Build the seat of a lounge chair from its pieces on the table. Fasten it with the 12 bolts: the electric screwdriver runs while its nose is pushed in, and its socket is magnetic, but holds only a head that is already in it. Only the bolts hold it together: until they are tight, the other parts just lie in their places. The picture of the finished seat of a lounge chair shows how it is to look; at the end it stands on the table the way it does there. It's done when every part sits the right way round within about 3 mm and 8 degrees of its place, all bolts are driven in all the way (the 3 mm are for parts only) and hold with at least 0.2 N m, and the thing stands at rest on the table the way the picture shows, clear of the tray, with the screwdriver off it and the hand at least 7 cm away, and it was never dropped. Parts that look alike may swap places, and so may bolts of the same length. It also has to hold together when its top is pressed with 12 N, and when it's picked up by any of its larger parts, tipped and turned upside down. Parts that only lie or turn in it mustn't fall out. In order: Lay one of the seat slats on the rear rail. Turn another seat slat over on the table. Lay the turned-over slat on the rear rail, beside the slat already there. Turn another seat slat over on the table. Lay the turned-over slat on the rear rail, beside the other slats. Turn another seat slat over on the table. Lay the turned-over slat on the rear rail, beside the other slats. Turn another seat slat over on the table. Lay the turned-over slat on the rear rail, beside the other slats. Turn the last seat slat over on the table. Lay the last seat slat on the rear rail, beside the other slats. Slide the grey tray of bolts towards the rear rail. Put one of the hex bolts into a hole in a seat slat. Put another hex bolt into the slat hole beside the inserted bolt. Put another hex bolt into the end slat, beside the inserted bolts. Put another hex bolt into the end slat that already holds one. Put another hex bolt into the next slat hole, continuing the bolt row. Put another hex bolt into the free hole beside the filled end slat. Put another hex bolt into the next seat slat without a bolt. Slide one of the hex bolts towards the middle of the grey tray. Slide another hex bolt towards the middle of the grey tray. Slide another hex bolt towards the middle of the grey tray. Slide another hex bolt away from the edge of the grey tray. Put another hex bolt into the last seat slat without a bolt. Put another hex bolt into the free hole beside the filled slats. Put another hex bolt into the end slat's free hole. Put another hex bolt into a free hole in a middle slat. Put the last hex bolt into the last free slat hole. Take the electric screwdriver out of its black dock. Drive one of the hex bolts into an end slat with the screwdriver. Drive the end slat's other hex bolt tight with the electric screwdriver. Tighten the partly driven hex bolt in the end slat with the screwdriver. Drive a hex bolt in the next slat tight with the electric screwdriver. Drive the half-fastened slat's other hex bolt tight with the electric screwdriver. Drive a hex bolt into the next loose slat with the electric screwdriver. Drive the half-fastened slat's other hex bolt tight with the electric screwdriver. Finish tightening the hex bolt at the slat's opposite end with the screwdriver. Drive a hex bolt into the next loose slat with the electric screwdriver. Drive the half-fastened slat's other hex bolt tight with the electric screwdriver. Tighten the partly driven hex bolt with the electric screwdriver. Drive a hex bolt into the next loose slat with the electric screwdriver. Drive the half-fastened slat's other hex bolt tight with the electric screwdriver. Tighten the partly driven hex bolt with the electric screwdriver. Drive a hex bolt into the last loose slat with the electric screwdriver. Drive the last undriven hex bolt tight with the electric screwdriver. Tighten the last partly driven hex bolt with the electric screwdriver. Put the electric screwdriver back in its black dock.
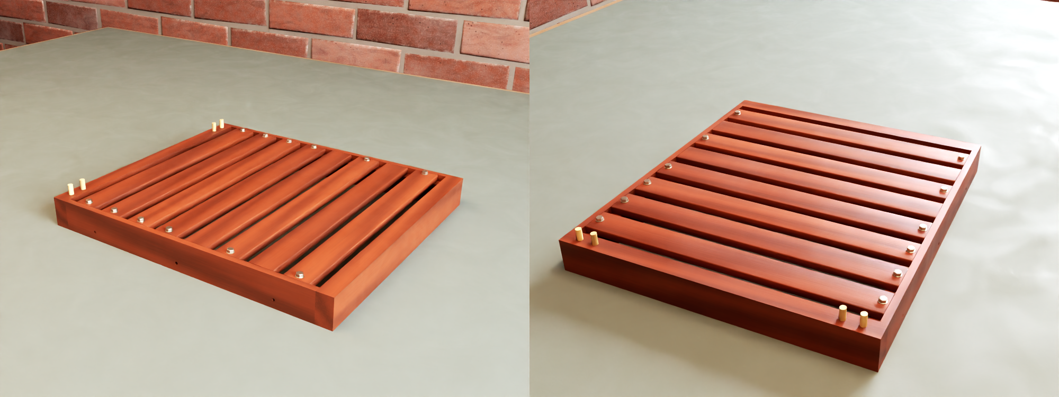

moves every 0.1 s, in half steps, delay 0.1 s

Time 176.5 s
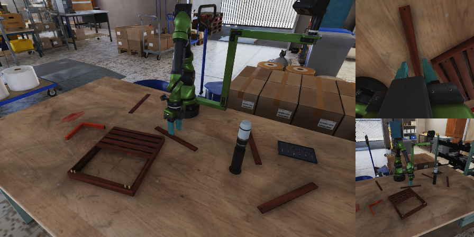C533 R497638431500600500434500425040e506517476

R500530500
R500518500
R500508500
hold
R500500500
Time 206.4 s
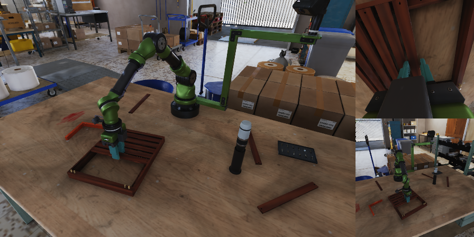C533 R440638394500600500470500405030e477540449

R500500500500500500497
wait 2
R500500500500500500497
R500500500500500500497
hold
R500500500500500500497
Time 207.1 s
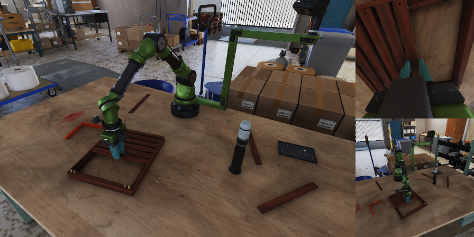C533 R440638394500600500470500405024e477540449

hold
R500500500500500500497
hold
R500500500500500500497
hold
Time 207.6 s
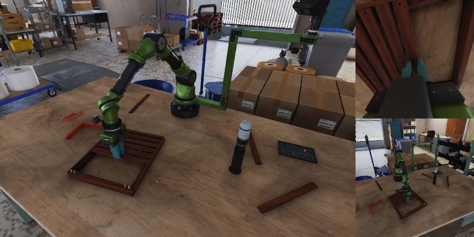C533 R440638394500600500470500405018e477540449

R500500500500500500497
hold
R500500500500500500497
hold
R500500500500500500497
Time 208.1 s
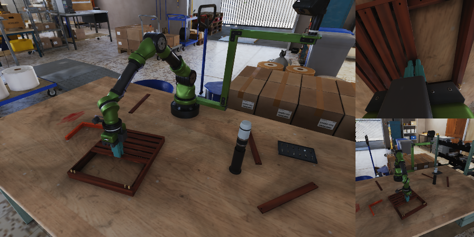C533 R440638394500600500470500405008e477540449

hold
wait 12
R499500502
R497500501
R497500501
hold
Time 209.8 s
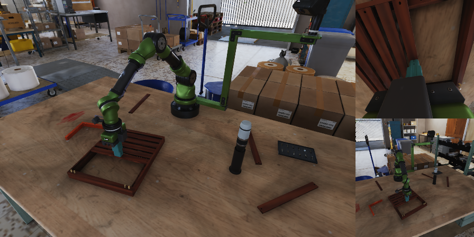C533 R440638395500600500470500405000e477540449

R497500501
hold
R497502501
R497502501
R497500501
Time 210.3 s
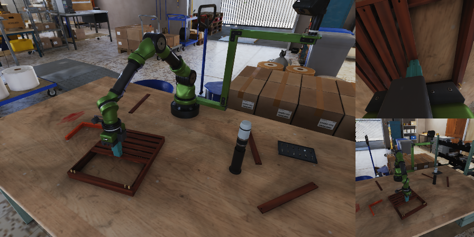C533 R439639395500600500470500405000e477540449

R497500501
R497500501
hold
R497500501500500500530
hold
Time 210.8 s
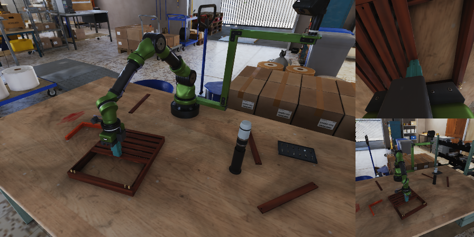C533 R439639395500600500470500405000e477540449

hold
hold
hold
hold
hold
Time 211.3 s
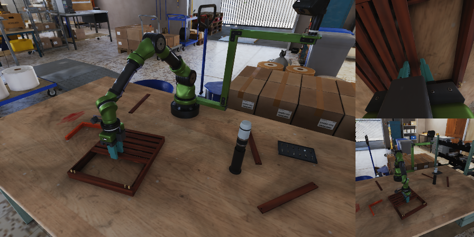C533 R438639395500600500470500405030e477540449

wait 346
R500498500
R500494500
R499486502
R495476504500502500500
R491472513504506502510
R484476530507514504500
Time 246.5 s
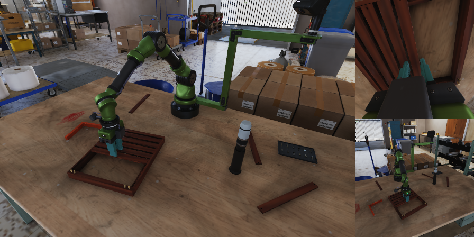C533 R438635396499600500468500405030e477539450

R475480550511522506500
R466488572514532508500
R465492588516538508500
R468494598519542510500
R472494603519544510500
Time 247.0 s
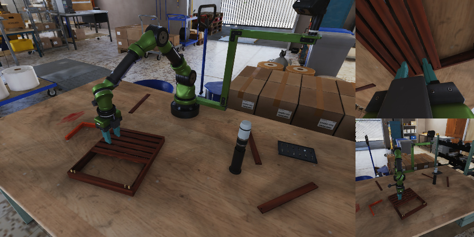C533 R430630414495599513443508418040e479535454

R476496605521542511500
R477496606521544511500
R483500604522544510500
R489502605524544510500
R497502607524546510500e506502494
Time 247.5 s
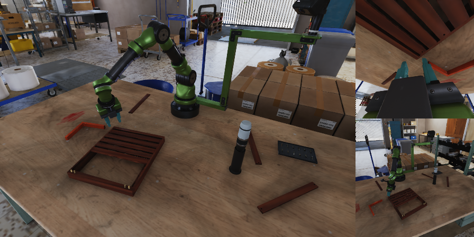C533 R424630444495593535414514452040e481532458

R506502608526546511500
R511504603526546511500
R513506602526546511500
R521508600528546511500
R529510595528546511500
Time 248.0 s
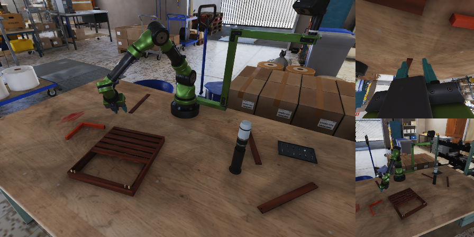C533 R426631473506582556400509498040e480533456

R529512586525540509500
R527510569520532506500
R521506545514522503500
R512504524508512502500
R506502510
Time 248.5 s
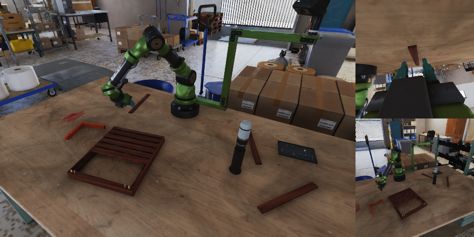C533 R433634492521571567404501529040e476537454

hold
hold
hold
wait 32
R500500500502500501497
R498506499502500501496
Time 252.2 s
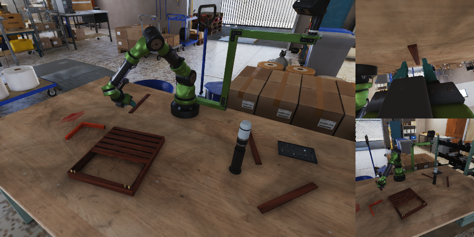C533 R433634493521571567405500530040e476537453

R496512498500500500508
R496522500
R497532501
R500532500
R500526500
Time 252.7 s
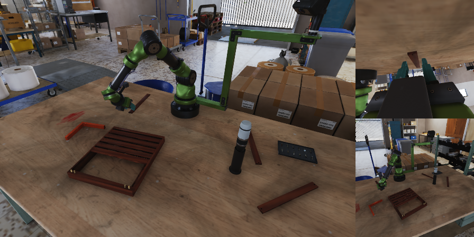C533 R433639492521571568405500530038e473541452

R500518500
R500510500
R500506500500500500503
hold
hold
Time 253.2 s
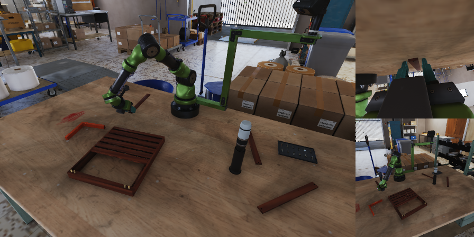C533 R433643493521571568405500530038e471543450

R500500500500500500497
hold
hold
R500498500500500500496
hold
R500500500500500500497
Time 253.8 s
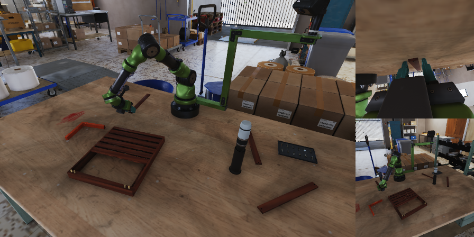C533 R433643493521571568405500530037e471543450

hold
R500500500500500500497
hold
R500500500500500500497
hold
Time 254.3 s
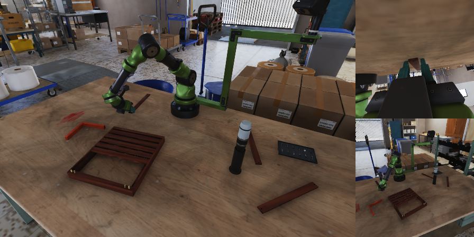C533 R433643493521571568405500530028e471543450

R500500500500500500497
hold
R500500500500500500497
hold
hold
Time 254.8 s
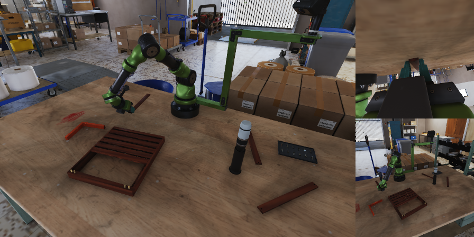C533 R433643493521571568405500530024e471543450

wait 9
R500498500
R499492502
R500482500
R502474496498500499500
R499464488496498500500
R496452478492496502500
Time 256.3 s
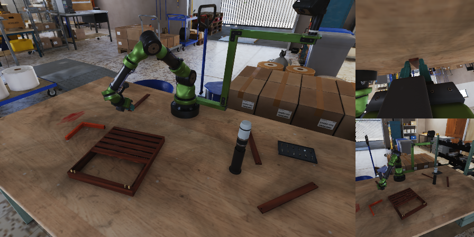C533 R433638492521571567405500530024e473541452

R496444464486494504500
R498442449479490505500
R500442441477490506500
R501442439477490506500
R503442440475488505500
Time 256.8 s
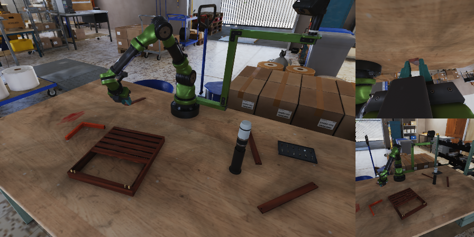C533 R432623479512583554402500522024e484528461

R506442438473488504500
R508442434473488504500
R510442430475490505500
R513444430474490502500
R515446429474488502500
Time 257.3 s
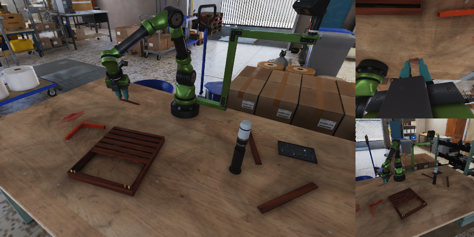C533 R435606461503594533401500511024e495520473

R520446429472488501500
R527448428472488501500
R531450430472488501500
R537452431471488498500
R541456431471486498500
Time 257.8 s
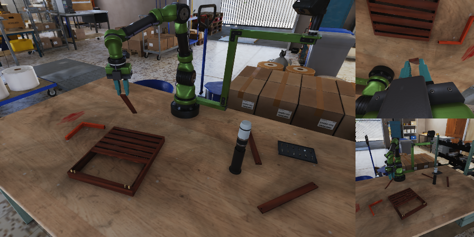C533 R442592441500600506400500499024e501516482

R546460431470486497500
R549462429470488497500
R555462427470488497500
R559468427471486496500
R558476429469486495500
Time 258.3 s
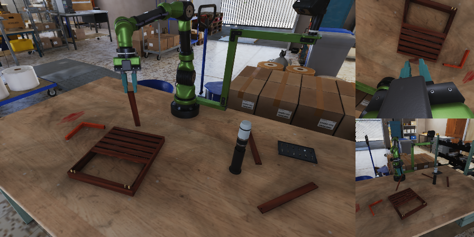C533 R456580421503597478401500486024e506515489

R564480432469488495500
R571480436470488493500
R574484442471486491500
R576488447471486491500
R579492454471488491500
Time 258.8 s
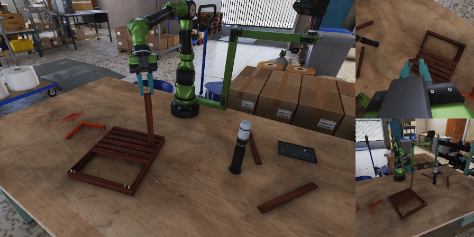C533 R475575403514587452404501473024e509514494

R584498457471486491500
R584504461472486489500
R582510465473488490500
R582516469473488490500
R583520476474488489500
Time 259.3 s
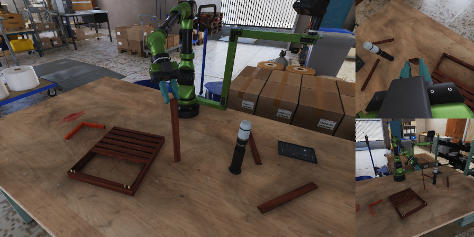C533 R498576392528569434408500461024e511514498

R577524482477488488500
R573530487481490490500
R558534493484492492500
R539532498489494494500
R519528508
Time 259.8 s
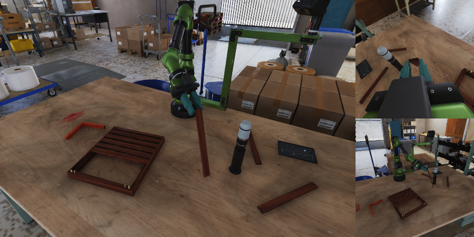C533 R517584388541553425412500452024e511514496

R498524521505498503500
R477524538514498508500
R466526555521500511500
R460532567525500513500
R459536573528500515496
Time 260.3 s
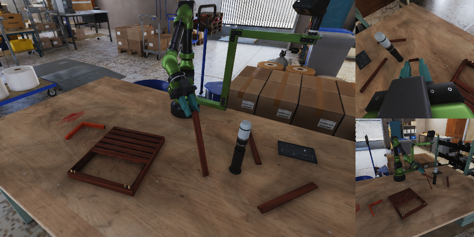C533 R513591398538563432413500451024e511514499

R459542573530500516508
R461548570532500517500
R463554564532500517500
R467560562531500519500
R471564555531500519500
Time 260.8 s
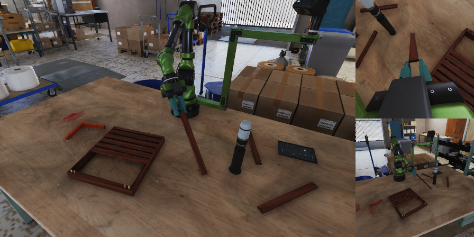C533 R503604417527584453413500451024e513515505

R475568548532500517500
R479574539532500517500
R484578530532500517500
R486578522527500517500
R489578517524500515500
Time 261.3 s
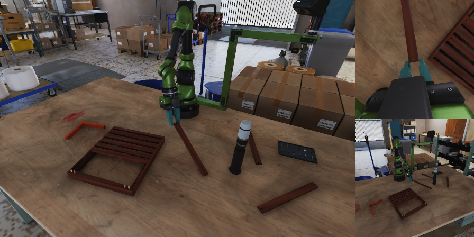C533 R497625428512597480413501451025e511514494

R493572512523500512500
R495560509519500510500
R496548507513500509500
R497538505508500506500
R499526502505500503500
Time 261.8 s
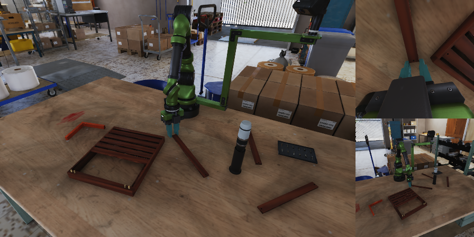C533 R495642431502600497413500451024e506518473

R498516499504500502500
R498510499504500502500e508506484
hold
hold
hold
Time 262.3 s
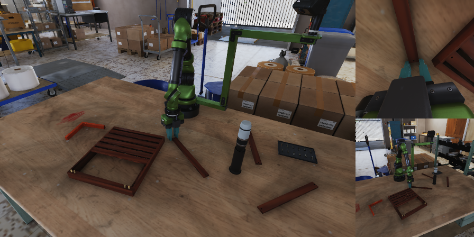C533 R495645431500600500413500451024e507520467

hold
hold
R500500500500500500516
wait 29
R500498500
R500494500
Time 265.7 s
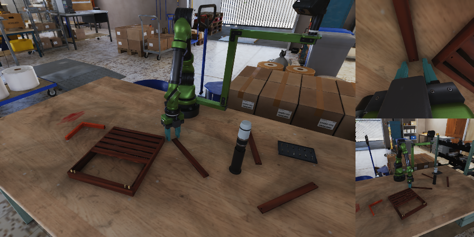C533 R495645431500600500413500451040e507520467

R502488501
R504476497
R505466491
R510456478
R516448461
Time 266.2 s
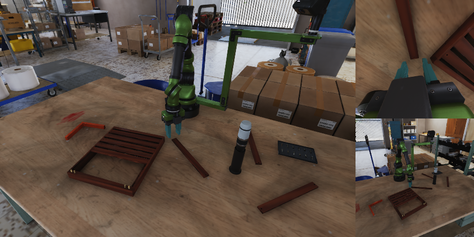C533 R496639430500600500413500451040e508518472

R524446442
R532450431
R541458427
R546466427
R542478434
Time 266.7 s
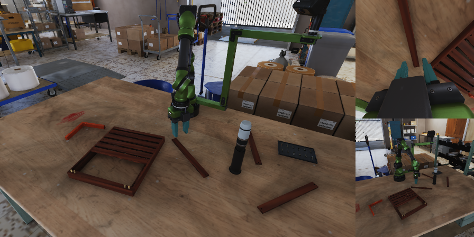C533 R504625412500600500413500451040e511518472

R536488445
R527496462
R518500478
R508502489
R502500496
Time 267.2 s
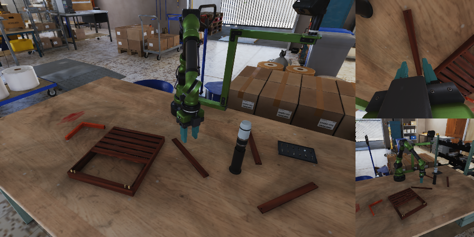C533 R512623401500600501413500451040e513521465

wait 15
R500500500500500500497
R498510499
R497524496
R499542497
R503556499
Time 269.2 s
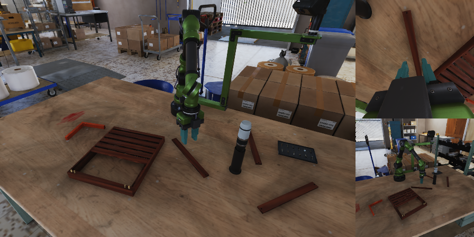C533 R512626401500600500413500451037e513521463

R502562501
R498560499
R496550498498500499503
R497536501
R499522502
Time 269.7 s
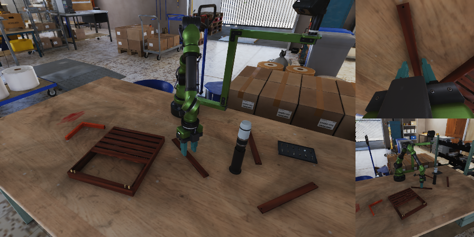C533 R512641400500600500413500451037e513527453

R500514500
R501506498500500500497
R500502500
R500500500500500500497
hold
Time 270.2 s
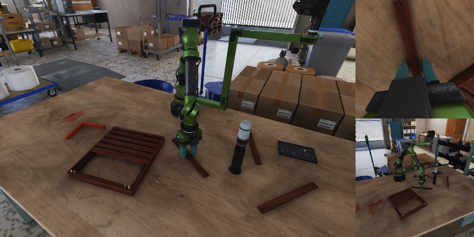C533 R512645400500600500413500451040e513528451

R500500500500500500497
hold
R500500500500500500497
hold
R500500500500500500497
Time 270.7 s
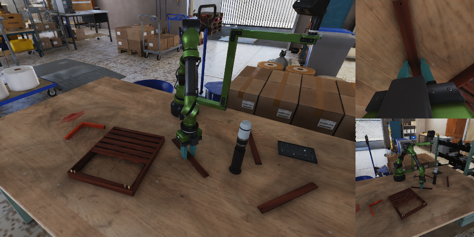C533 R512645400500600500413500451031e513528451

hold
R500500500500500500497
hold
R500500500500500500497
hold
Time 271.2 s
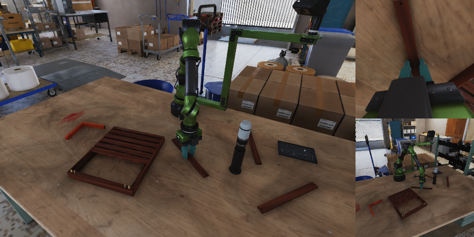C533 R512645400500600500413500451025e513528451

R500500500500500500497
R500500500500500500497
R500500500500500500497
hold
R500500500500500500497
hold
hold
R500500500500500500512
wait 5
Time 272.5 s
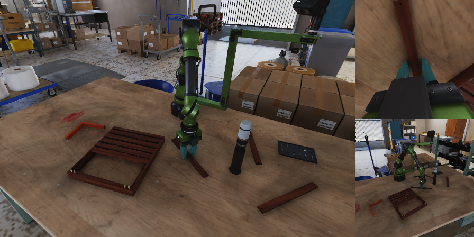C533 R512645400500600500413500451036e513528451

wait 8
R502500501500500500497
hold
hold
R500502500500498500497
hold
R500500500500500500497
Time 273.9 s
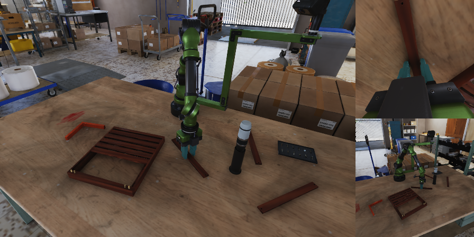C533 R512645401500600500413500450030e513528451

hold
R500500500500500500497
hold
R500500500500500500497
hold
R500500500500500500497
R500500500500500500497
hold
R500500500500500500497
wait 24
R498496499
R498490499
